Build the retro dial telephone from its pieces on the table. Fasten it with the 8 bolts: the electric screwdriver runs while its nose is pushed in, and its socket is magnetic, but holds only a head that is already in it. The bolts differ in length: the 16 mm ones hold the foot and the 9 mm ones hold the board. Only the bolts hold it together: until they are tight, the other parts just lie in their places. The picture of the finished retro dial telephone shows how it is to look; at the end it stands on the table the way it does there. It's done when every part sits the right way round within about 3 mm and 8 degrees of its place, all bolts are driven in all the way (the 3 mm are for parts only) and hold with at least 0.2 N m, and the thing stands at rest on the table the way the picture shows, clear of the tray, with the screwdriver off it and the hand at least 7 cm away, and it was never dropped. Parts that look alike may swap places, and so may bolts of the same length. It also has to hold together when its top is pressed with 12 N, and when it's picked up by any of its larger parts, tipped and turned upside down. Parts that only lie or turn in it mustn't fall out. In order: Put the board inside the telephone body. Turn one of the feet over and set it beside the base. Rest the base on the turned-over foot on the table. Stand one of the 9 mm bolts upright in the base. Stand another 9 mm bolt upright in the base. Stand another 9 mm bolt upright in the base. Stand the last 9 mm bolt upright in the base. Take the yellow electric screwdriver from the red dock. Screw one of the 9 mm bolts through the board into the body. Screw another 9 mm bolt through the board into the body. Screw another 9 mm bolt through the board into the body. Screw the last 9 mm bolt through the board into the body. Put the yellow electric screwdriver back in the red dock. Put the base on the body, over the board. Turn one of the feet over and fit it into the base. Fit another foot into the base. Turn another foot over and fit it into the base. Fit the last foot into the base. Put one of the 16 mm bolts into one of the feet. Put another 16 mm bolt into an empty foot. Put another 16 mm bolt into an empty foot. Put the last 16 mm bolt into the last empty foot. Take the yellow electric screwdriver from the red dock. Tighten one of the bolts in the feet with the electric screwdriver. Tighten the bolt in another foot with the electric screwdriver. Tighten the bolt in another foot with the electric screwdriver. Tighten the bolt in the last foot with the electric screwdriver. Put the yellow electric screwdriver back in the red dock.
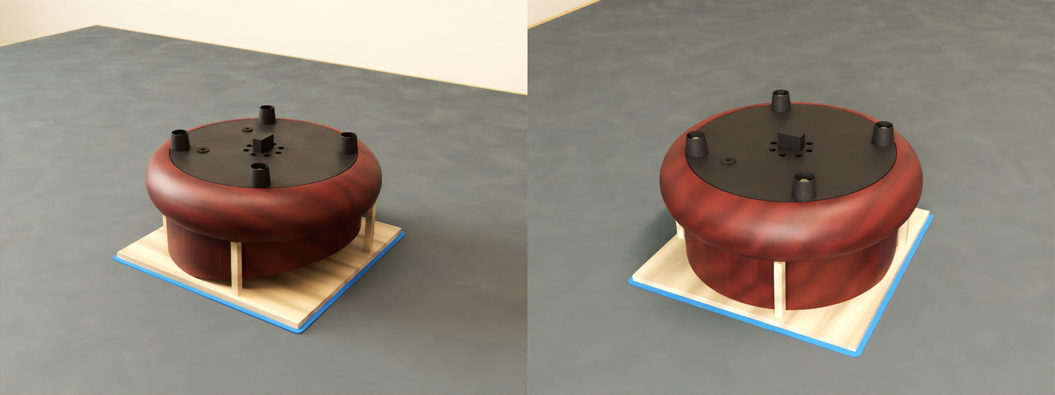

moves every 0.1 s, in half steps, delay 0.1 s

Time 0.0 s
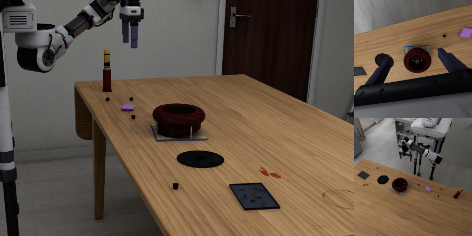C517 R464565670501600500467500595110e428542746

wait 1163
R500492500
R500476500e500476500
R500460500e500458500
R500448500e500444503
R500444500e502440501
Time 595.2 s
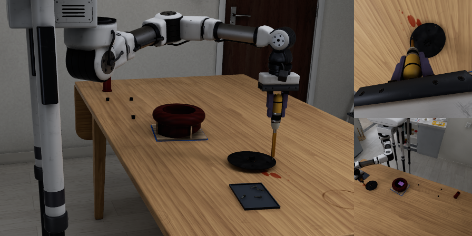C517 R580606606501600501401501485029e497546643

R492490509500496500500
R482480521500492500500e478498513
R468468534500486500500
R458456546500480500500
R447444555500474500500
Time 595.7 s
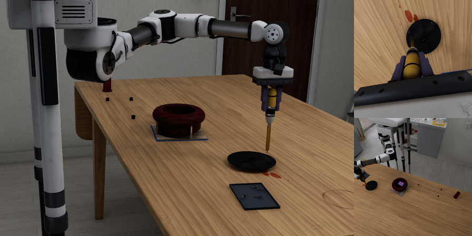C517 R574600613501600501403501476029e489543647

R439442564499472502500
R436446569499470502500
R433456572500468500500
R433466574500466500500
R432474576500466500500
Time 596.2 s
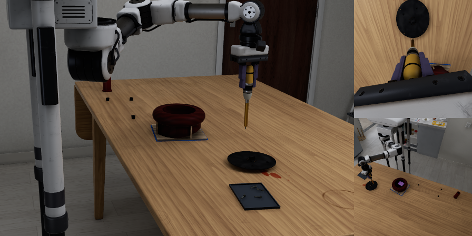C517 R557587631501600500414501449029e469536653

R429482579500466503500
R427488582500466503500
R428492580500464500500
R428496580500464500500
R425500581500464500500
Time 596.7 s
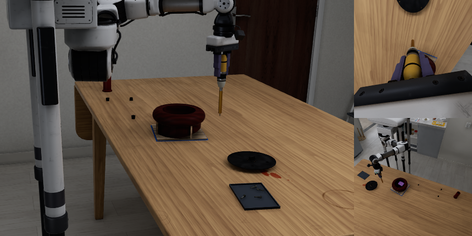C517 R537584652500600500435500424029e447535655

R425502581500466500500
R425502581500466500500
R425502583500464500500
R424502585502464501500
R425506581502466501500
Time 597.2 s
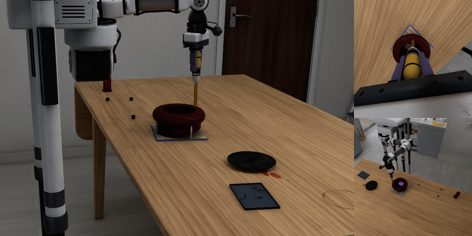C517 R517585674500600500463500407029e429536653

R432510573500468500500
R446522559500474500500
R467540538500484500500
R486546517500492500500
R495538506
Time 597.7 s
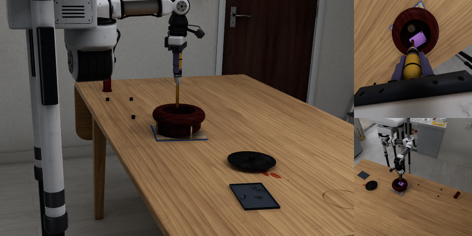C517 R505593687500600500482500402029e421540652

R500522500
R501510498
hold
hold
hold
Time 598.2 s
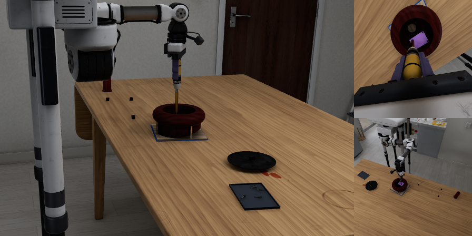C517 R505596687500600500482500402029e421541652

hold
hold
hold
hold
hold
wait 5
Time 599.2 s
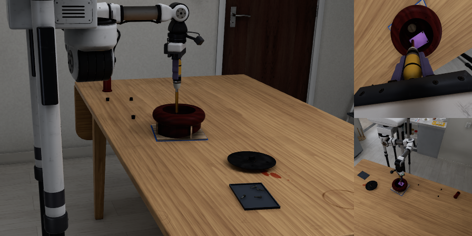C517 R505596687500600500482500402029e421541652

hold
hold
hold
hold
hold
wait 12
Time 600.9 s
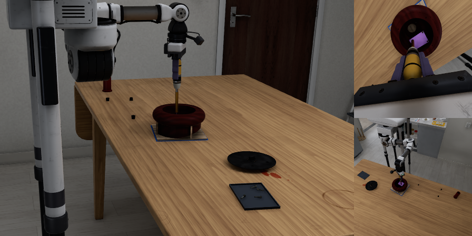C517 R505596687500600500482500402029e421541652

hold
hold
hold
hold
hold
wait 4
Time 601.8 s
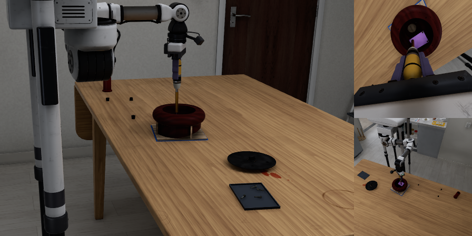C517 R505596687500600500482500402029e421541652

hold
hold
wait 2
R502502507
R504504514
R504508514
